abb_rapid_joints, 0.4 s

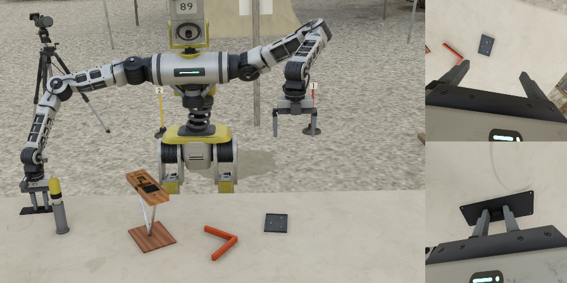R joints 60 78 -108 68 -75 44 -23, 310 -582 16, 1 0 -100, 14 -99 0, 31. L joints -28 122 22 105 116 -74 25, 405 366 333, 0 0 -100, 1 100 0, 110. Torso joints 481. Base. Camera 1914 204 922, -92 -7 -38, -5 100 -4
T_ROB_R: MoveAbsJ [59.8,77.8,-107.7,67.7,-74.8,43.9,-23.4], vmax, fine, tool0;
T_ROB_R: g_MoveTo 30.5;
T_ROB_L: MoveAbsJ [-28.4,122.2,22.5,104.7,115.6,-74.2,24.8], vmax, fine, tool0;
T_ROB_L: g_MoveTo 110.0;
Set_torso [480.8];
Set_base [0.0,0.0,0.0];

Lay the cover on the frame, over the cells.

T_ROB_R: MoveAbsJ [59.7,77.9,-107.7,67.6,-74.6,43.9,-23.6], vmax, fine, tool0;
T_ROB_R: g_MoveTo 20.5;
